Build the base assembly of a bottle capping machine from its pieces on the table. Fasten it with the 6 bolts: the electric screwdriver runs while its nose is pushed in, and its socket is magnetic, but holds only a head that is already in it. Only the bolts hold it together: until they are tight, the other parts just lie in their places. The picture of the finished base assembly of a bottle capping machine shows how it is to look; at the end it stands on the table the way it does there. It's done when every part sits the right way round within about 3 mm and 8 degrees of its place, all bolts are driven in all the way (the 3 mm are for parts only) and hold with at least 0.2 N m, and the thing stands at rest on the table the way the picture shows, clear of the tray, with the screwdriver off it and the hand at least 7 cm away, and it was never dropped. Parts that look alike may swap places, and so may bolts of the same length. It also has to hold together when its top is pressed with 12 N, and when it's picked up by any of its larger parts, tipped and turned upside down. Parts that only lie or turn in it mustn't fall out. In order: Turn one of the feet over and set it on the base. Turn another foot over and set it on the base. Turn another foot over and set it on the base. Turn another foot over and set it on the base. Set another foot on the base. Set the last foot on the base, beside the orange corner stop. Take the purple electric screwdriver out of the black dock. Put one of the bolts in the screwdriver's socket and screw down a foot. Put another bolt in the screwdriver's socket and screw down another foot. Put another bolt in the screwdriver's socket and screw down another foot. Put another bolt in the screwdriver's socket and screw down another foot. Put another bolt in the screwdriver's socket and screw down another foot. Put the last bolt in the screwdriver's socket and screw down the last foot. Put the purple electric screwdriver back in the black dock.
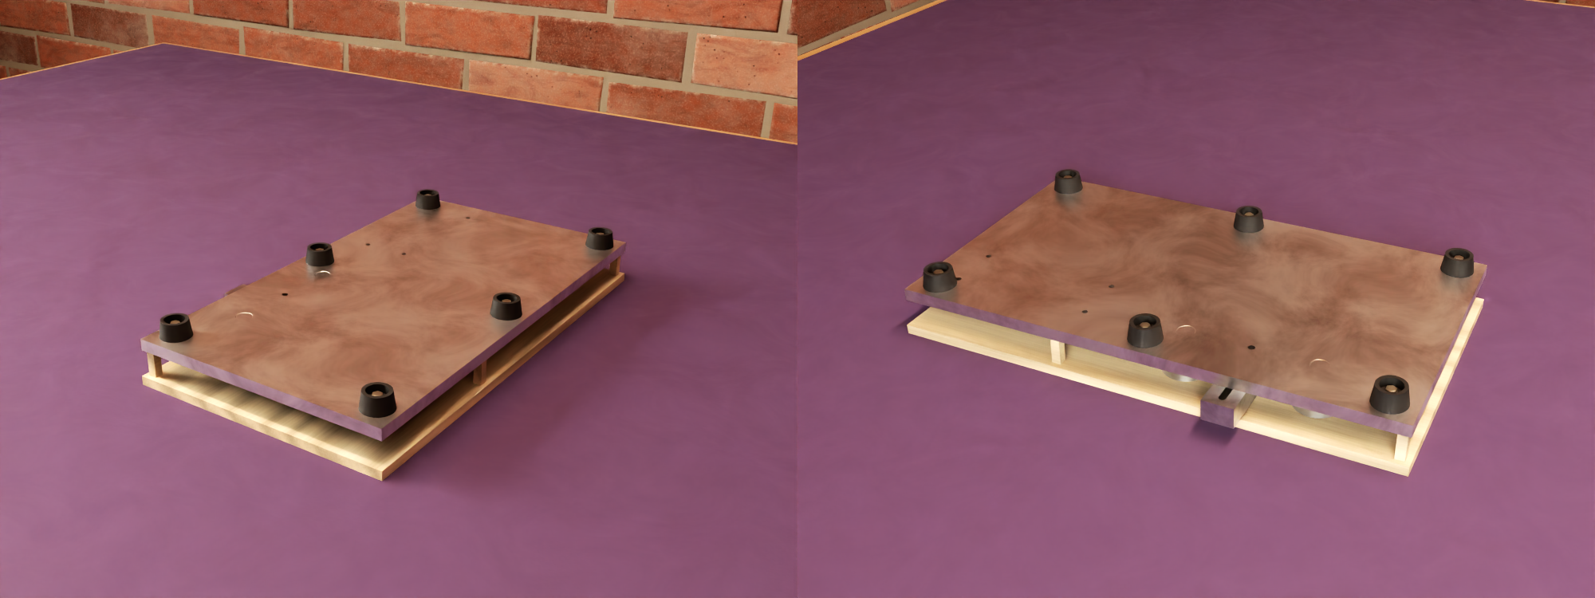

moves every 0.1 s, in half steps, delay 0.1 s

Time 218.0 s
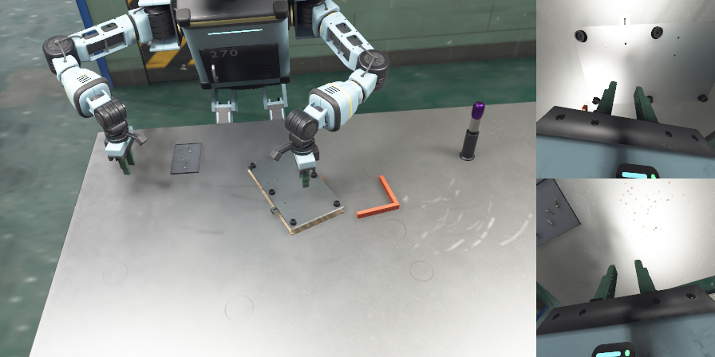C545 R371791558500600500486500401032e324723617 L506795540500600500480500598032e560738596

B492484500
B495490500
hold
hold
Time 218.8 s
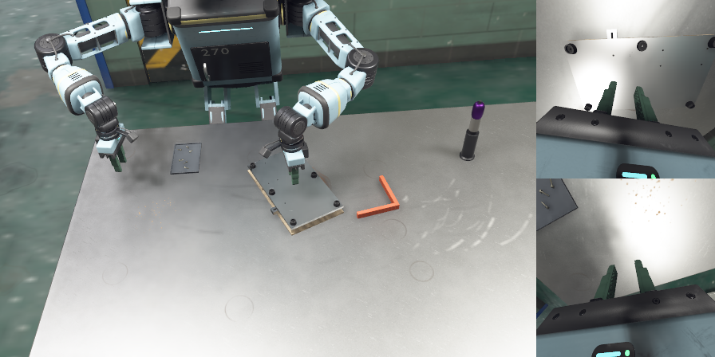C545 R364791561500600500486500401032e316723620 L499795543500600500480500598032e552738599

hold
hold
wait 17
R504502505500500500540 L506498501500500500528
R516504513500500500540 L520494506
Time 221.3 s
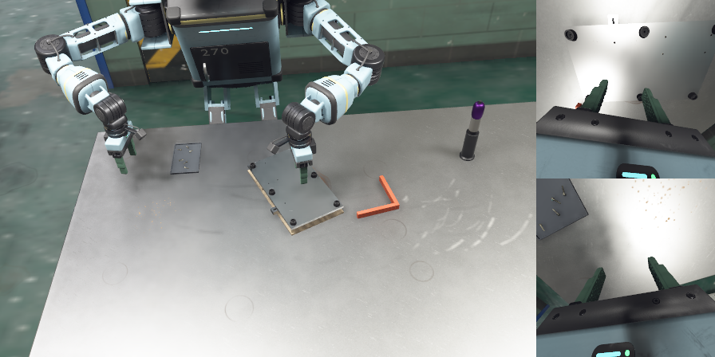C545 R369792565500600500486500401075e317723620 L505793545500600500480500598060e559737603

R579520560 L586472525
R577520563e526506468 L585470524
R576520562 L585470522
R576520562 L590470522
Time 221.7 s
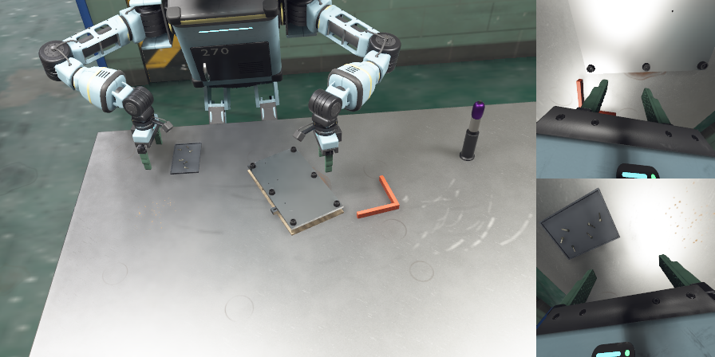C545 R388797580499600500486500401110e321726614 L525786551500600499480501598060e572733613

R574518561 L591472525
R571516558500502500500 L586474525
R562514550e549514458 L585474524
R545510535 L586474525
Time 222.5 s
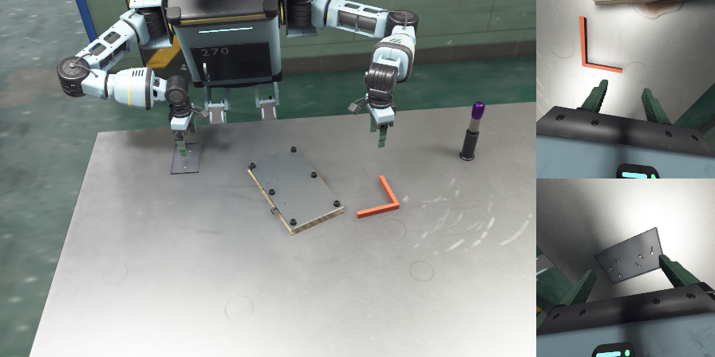C545 R411803598499600499485499401110e336731600 L565774562500600499480500598060e587727635

L585474522
R500500500 L585474524
L585474522
L587474523e509484523
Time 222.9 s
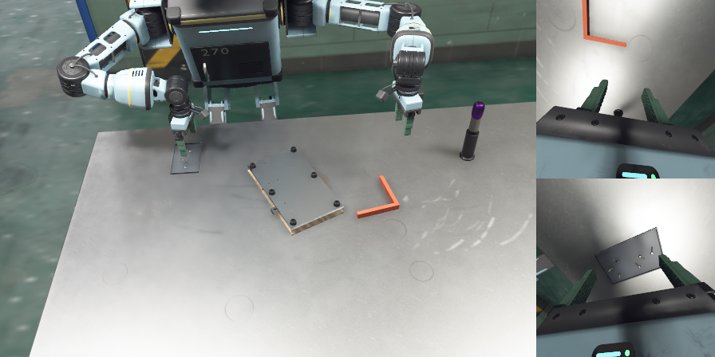C545 R411803598499600500485499401110e336731600 L581769566499600500480500598060e591725643

L588476526
L587474528
L587474528
L588474526
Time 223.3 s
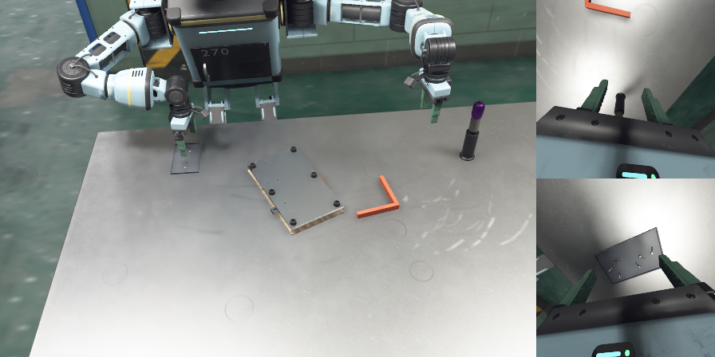C545 R411803598500600500485500401110e336731600 L601763572499600500480500598060e592723648

L588480526
L589488524
L588492521
L585494520
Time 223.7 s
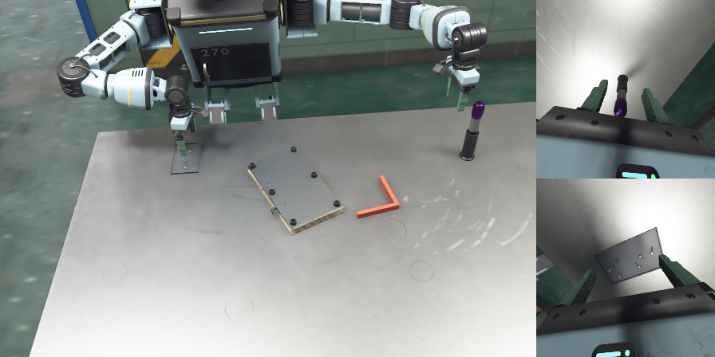C545 R411803598500600500485499401110e336731600 L623758578499600499480500598060e592721647

L572498518
L550500513
L529500509
hold
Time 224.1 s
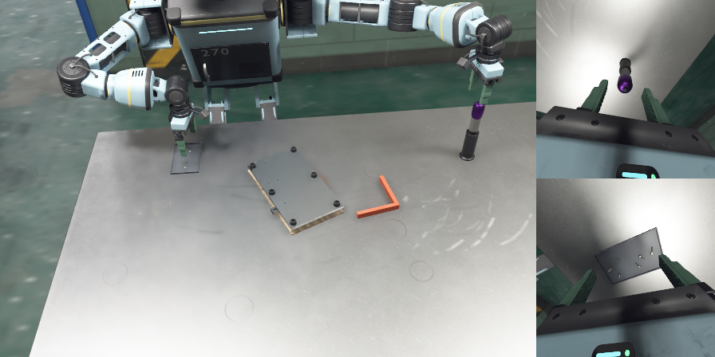C545 R411803598499600500485500401110e336731600 L637757582499600500480500598060e589719640

L503500499
hold
hold
hold
hold
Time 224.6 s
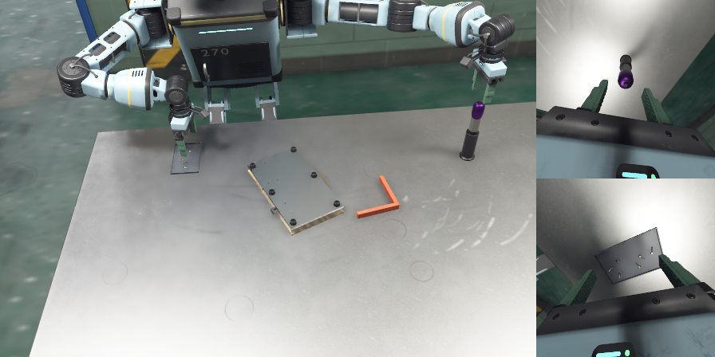C545 R411803598499600500485500401110e336731600 L640757583500600500480500598060e589718639

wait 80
R499500497500496500460 L500504500
R497502494500486500460 L502514501
R492506489500472500460 L504530502
R487508482500458500460 L504550502
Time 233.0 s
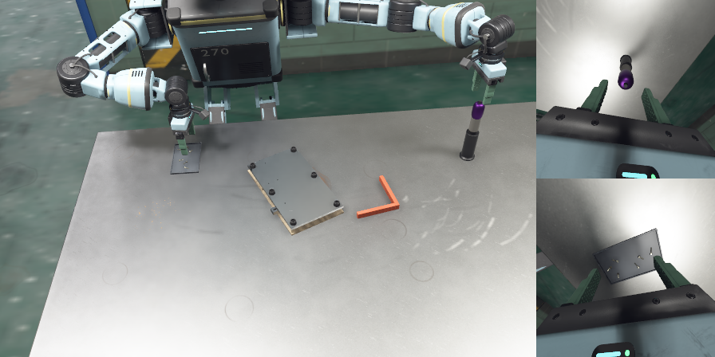C545 R411803598500600500488500401093e336731600 L640758583500600500480500598060e589719639

R483510476500446500460e490488506 L504564502
R482510475500440500460 L503568504
R482512475500440500467 L499566502
R482514475500442500500 L500558500
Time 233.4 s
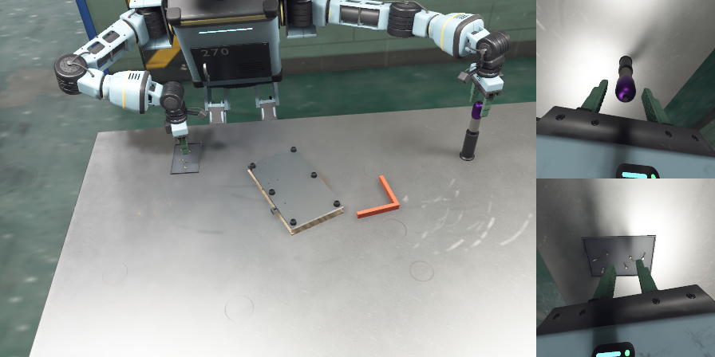C545 R408805593500600500528500404028e334730601 L641771583500600500480500598060e590724641

R484518478500452500500 L500544500
R488524485500468500500 L500526500
R493526492500484500500 L500512500
R496522495500494500500e503502499 L500504500
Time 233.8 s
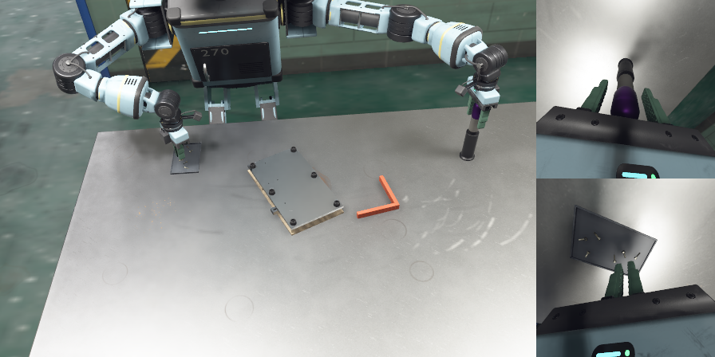C545 R404809588500600500560500420009e332730602 L641781584500600500480500598060e590727642

R498514499
R500506500
L500502500
hold
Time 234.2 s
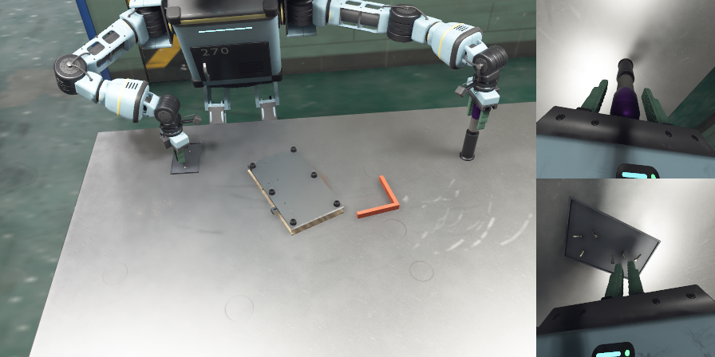C545 R404812587500600500562500422009e333731602 L641782583500600500480500598060e590727642

hold
L500500500500500500460
L500500500500500500460
L500500500500500500460
L500500500500500500460
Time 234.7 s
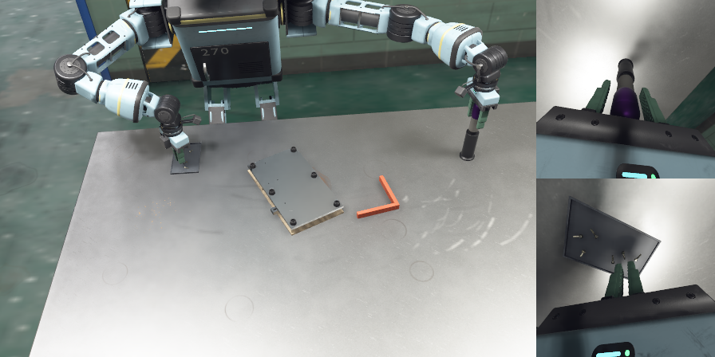C545 R404812587500600500562500422009e333731602 L641782583500600500480500598044e590727642

L500500500500500500466
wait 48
R500502500
R502506501500502500500
R503508504
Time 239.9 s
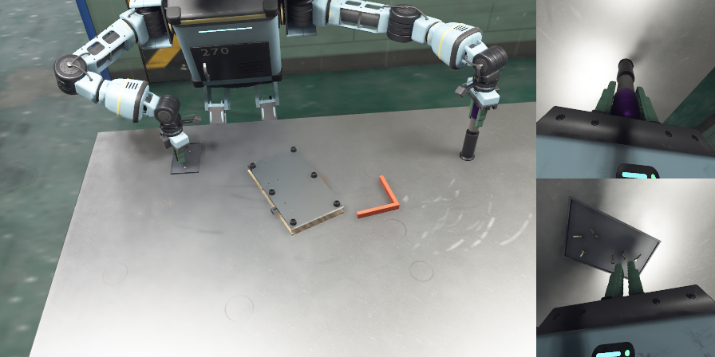C545 R404812587500600500562500422009e333731602 L641782583500600500480500598034e590727642

R504508505500502500500
R504508505500504500500
R503510504
R502510501500502500500
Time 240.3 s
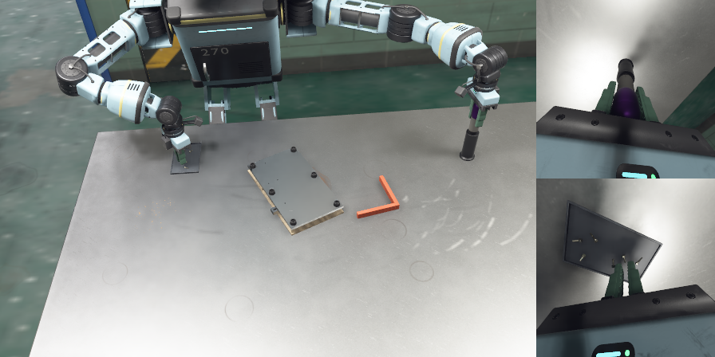C545 R404814588500600500560500420009e334732602 L641782583500600500480500598034e590727642

R502510501
R502510501
R500508500
R500508500
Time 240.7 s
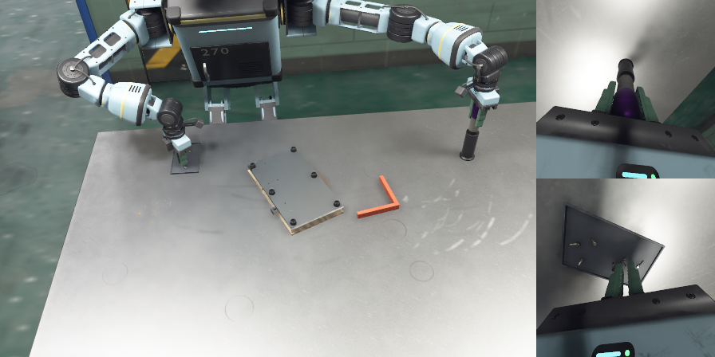C545 R405817589499600500559500420009e334734602 L641782583500600500480500598034e590727642

R500510500
R500508500
R500500500
hold
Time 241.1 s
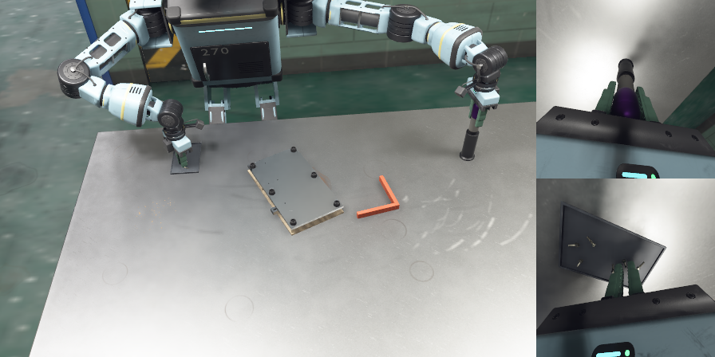C545 R405818589500600500560500420009e334734602 L641782583500600499480501598034e590727642

hold
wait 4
R500500500500500500497
hold
R500500500500500500497
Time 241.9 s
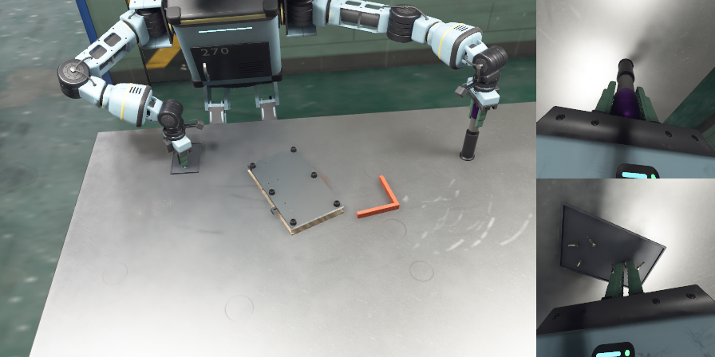C545 R405818589500600500560500420009e334734602 L641782583500600500480500598034e590727642

hold
hold
R500500500500500500508
hold
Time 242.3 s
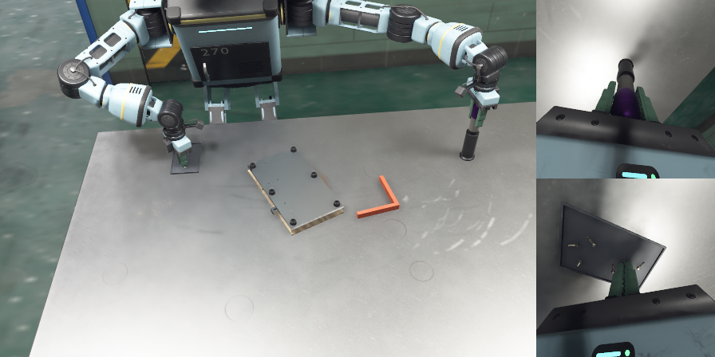C545 R405818589500600500560500420001e334734602 L641782583500600500480500598034e590727642

hold
hold
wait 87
R500498500 L500498500
R500490500 L500494500
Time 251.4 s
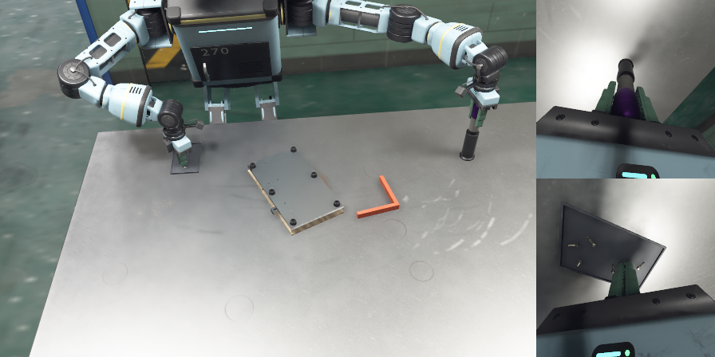C545 R405818589500600500560500420002e334734602 L641782583500600500480500598034e590727642

R498480499500502500500 L500484500
R499466497500504500500 L499464502
R502458496500512500500 L499444502
R509456491499526497500 L499430502
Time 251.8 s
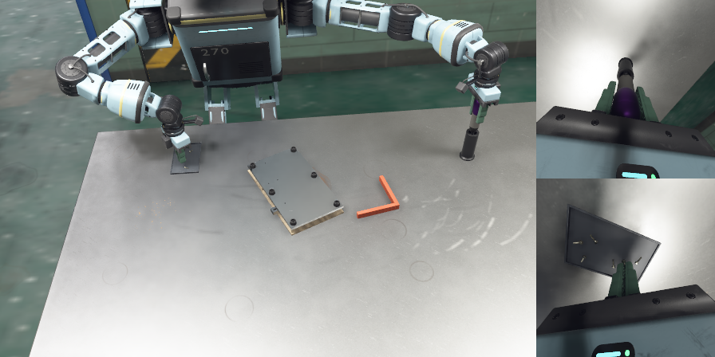C545 R405812588500600500557500418002e333732602 L641777584500600500480500598034e590726642

R516458483500540491500 L497422501
R524462476502548479500 L491422500
R528468472502548467500 L477430497
R528474472502542454500e458506541 L454448494
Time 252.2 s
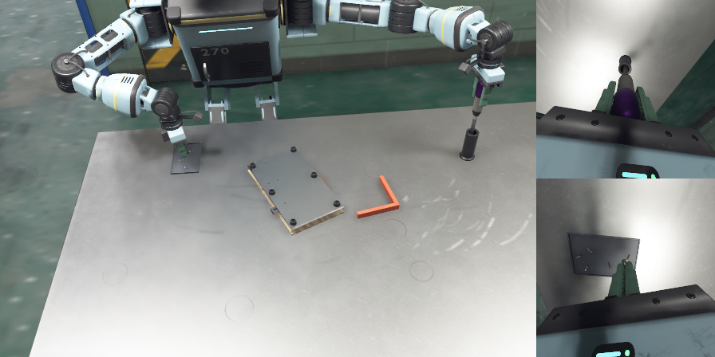C545 R409803584511599499529496404002e331730603 L639761584500600500480500598034e590721641

R528480472502534445500 L429468492
R527486471503530438500 L412482492
R525490470504526437500 L404492490
R523488469506522437500 L400496488
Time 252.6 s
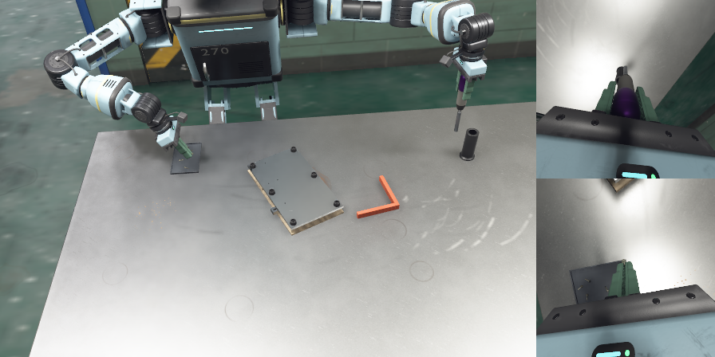C545 R415799578550587494500493400002e322733614 L623754582501600500480501598034e592720649

R520486470504518437500 L402496489
R517486473500512439500 L410496491
R516488474498508443500 L419496496
R516488474497504446500 L421494495
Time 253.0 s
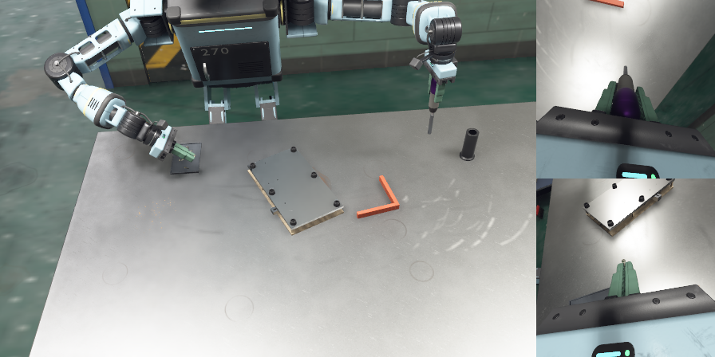C545 R420796572582556489487499401002e317742623 L603753580501600499480501598034e593721653

R517486477492502446500 L422496493
R517486477491502448500 L418496493
R522488480492500455500 L410498491
R529492484495500466500 L404498490e494496477
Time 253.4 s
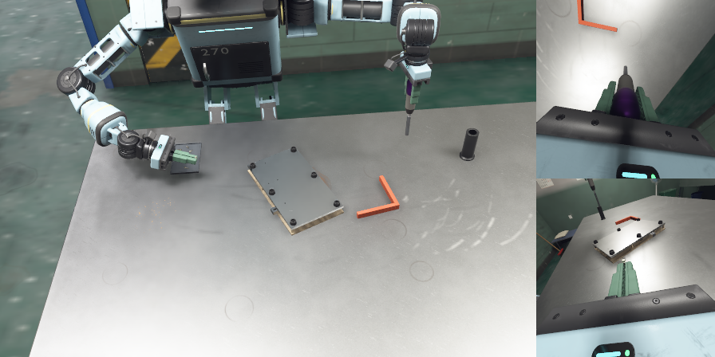C545 R423793567596524486485500401002e320759630 L588753579500600499480501598034e593722652

R537498490499500481500 L402498489
R537502494499500493500 L404496490
R527502496 L404498490
R514500498 L404494490e484496453
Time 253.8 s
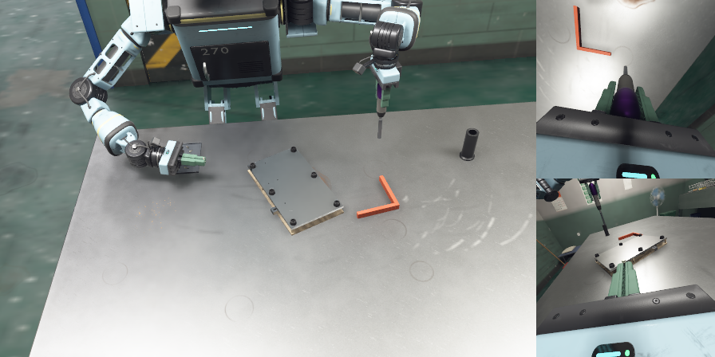C545 R431793564599507485485500401002e327769629 L564752576500600500480500598034e591722646

R507500499e499498493 L402496489
R502500501 L401496491
L400494493
R499504502500500500500 L401494491
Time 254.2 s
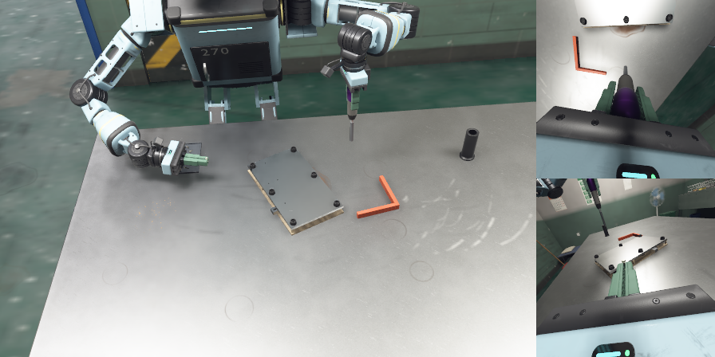C545 R432792564599507485485500401002e328769627 L544752574500600499480500598034e587721634

L402492489e462482439
L402492489
L401492491e452474441
L403496492e450466444
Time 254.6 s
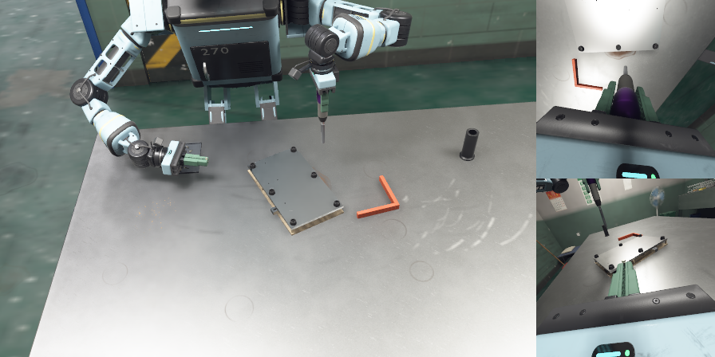C545 R432793564599507485485500401002e328769628 L520751572500600500480500598034e578718621

L404494493
L406494494
L407490492
L405496491
